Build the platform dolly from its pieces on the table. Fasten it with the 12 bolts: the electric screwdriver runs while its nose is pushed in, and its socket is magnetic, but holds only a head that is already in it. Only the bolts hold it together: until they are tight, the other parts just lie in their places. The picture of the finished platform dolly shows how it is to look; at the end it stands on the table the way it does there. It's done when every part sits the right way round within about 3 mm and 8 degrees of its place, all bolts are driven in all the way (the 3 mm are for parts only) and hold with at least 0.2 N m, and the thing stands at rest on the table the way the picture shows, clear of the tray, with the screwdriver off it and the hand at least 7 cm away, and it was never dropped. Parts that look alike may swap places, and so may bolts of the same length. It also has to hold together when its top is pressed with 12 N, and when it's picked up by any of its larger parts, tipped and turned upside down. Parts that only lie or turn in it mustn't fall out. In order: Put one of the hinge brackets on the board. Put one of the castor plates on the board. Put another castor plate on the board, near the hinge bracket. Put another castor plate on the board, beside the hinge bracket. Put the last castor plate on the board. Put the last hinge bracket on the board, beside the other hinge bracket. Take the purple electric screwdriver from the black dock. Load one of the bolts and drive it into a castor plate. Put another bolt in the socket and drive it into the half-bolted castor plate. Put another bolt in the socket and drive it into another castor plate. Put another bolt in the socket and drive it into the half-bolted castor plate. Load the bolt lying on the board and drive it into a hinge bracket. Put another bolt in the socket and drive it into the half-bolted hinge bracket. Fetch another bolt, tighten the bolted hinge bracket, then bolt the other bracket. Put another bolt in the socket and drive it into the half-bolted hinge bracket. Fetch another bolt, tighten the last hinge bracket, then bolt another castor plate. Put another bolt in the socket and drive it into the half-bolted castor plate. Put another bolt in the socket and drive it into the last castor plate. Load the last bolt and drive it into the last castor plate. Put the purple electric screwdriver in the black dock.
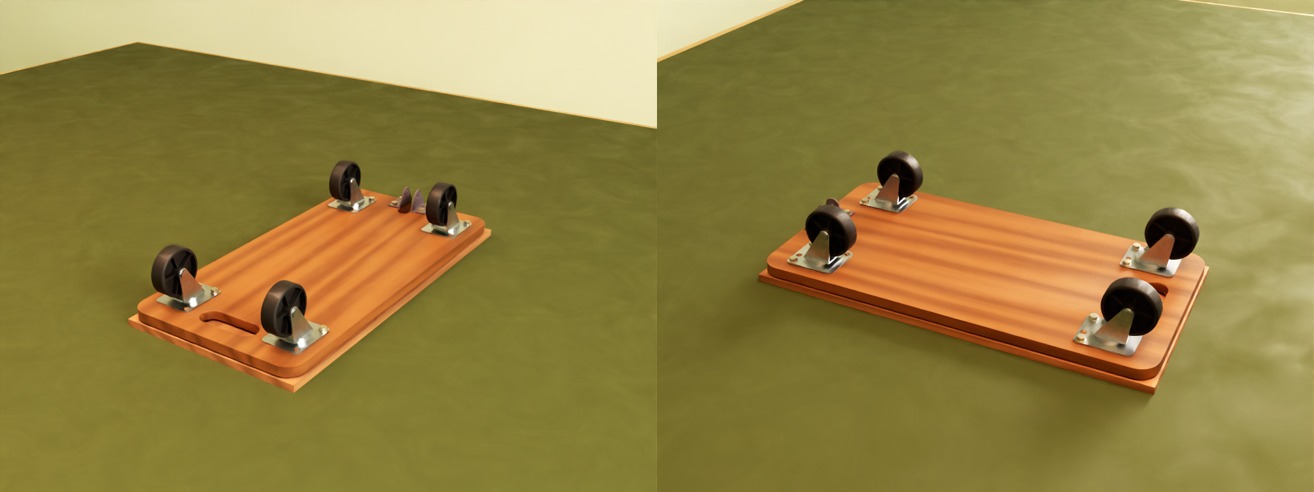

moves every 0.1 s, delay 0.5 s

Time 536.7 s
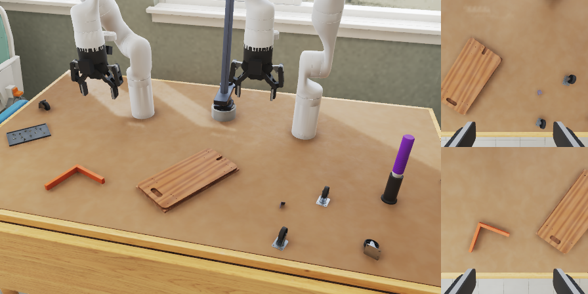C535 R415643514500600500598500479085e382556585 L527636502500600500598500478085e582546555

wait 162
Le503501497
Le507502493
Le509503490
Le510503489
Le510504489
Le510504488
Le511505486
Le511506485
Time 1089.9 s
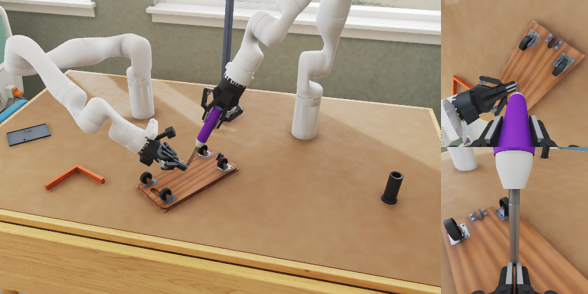C535 R472705511576564510513499401002e350626545 L496664515452588493586545477035e589548548

R501499500500500500514
R501499500500500500506 L499499500
L500498500
R501501501
R500501500
hold
R499499500 L500498500
R497497500 L501497501
R493495499 L501495500
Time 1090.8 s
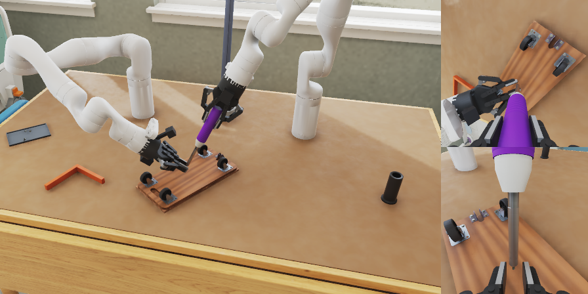C535 R473705511576564510513499401018e351625544 L496664515452587493586546477035e590548548

R488491499501501500500 L500493497500500499500
R483489500504503501503 L496491491500500497500
R479488503507506503503 L488489483501500493500
R476489505511510504495 L479489477501500490500
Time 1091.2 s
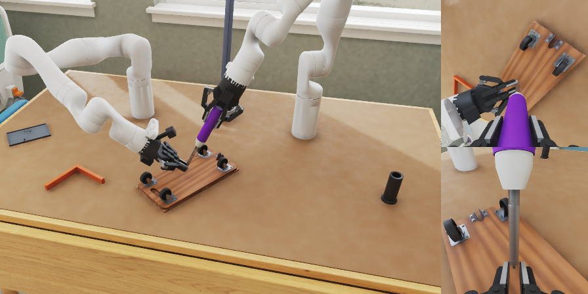C535 R473705511576564510513499401012e351625544 L496664515452587493586546477035e590548548

R477491507513512505500 L474489471501500488500
R478493508514513506500 L472491469501500488500e455515471
R479493508513513505500 L473492469501500488500e452516476
R479494507512512505500 L474493473501500489500
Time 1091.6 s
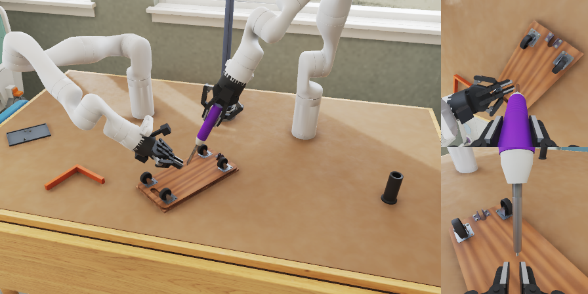C535 R468702511576564510511502401015e348623548 L495662514454588493587544477035e589547549

R481495508512512505500 L475493474500500490500
R481494509513513505500 L476495475500500490500
R479495509513514505500 L477498476500500490500
R477495509514515505500 L481504480500500492500
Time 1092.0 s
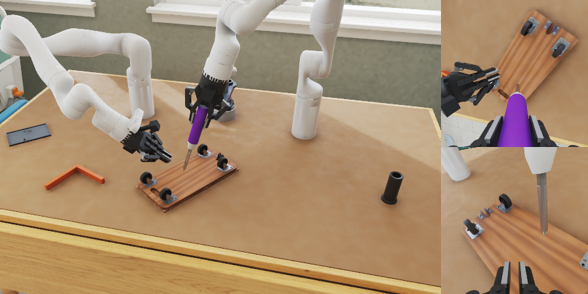C535 R458698514573568509494520402010e346612555 L486657502469595496593529478035e574552538

R475495509515516506500 L486512485500500494500
R473495510515518507500 L491520491500500497500
R473496510515519507500 L496523496
R473496510515519506500 L499520498
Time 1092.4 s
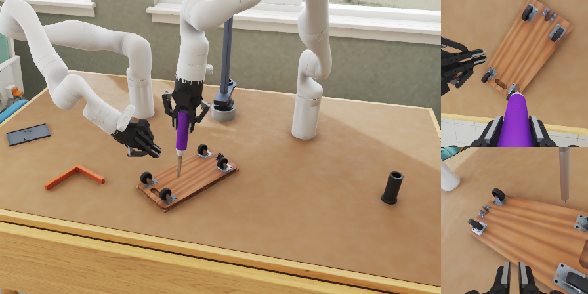C535 R449695517569572508473536410010e346602562 L475654491485599498597514478035e555562528

R473496510515518506500 L500513500
R473496511514519507500e509479516 L500506501
R474497511514519507500 L501501500
R473497511514519506500
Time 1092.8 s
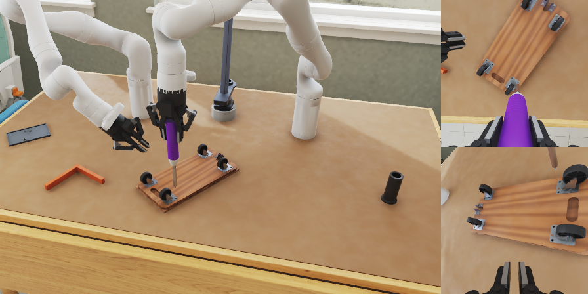C535 R437693522564577507447551432010e350587572 L469661484495600499598505478035e542572521

R474498510513520506500 L500499500
R472498510513520507500
R473499511513520506500
R473499510512521506500
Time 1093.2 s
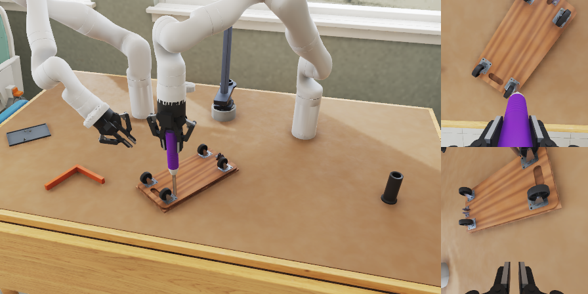C535 R427691526559580507429556458010e352580577 L468666484494600499597505478035e542573520

R474500510512521506500
R474499510512521507500
R473499510511521507500
R473499510511521506500
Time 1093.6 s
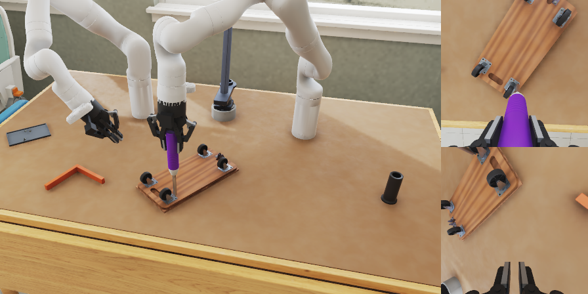C535 R416690531554584506416554493010e358572583 L469666484494600499597505478035e542573520

R472500510511521506500
R472500510510521506500
R474501510509522506500
R473501511509522506500
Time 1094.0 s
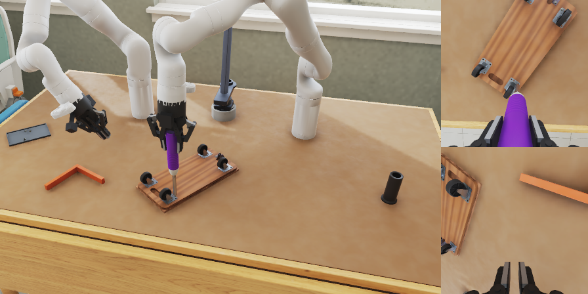C535 R404690535548588505415545529010e364566587 L469666484494600499597505478035e542573520

R473502511509522506500
R473502510509522506500
R474502510509523506500
R473502510508523506500
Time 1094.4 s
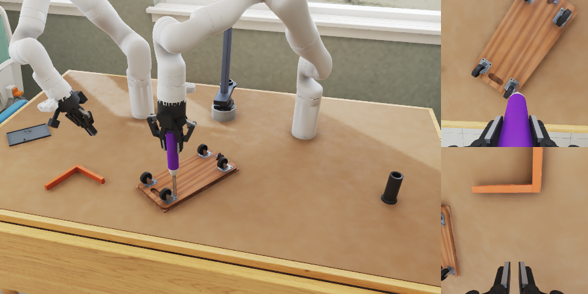C535 R393690539542591505426531560010e369562590 L469666484494600499597505478035e542573520

R472502511507523506500e504497503
R473502511507523506500
R473503511507523506500
R473503510507523506500
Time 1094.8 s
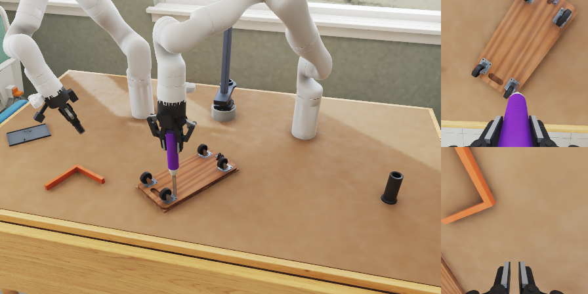C535 R381691544536593504449516585010e372559591 L469666484494600499597505478035e542573520

R473504510506523506500
R473504509505523506500
R474505510505524505500
R474505511505524505500
